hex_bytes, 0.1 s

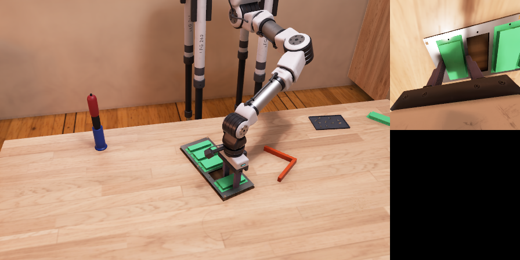R 127 865 898, 0 100 0, -49 0 87, 50. Base. Camera 894, 0 59 81, 100 0 0

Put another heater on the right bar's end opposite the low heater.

8008008008008008007B2800800800
